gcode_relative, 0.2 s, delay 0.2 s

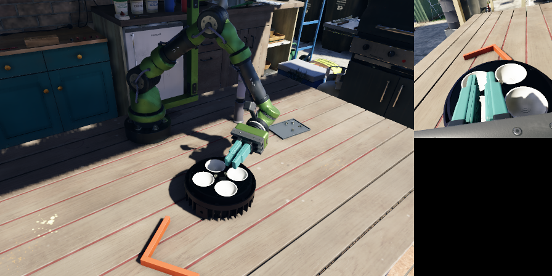R 420 40 115, 32 -91 -24, -94 -33 -2, 12. Camera 861 -393 590, -66 51 -55, 59 80 4

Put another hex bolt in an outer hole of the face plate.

G91 G1 X0.2 Y36.1 Z0.6 A7.3 B-1.5 C-2.1 S12.1
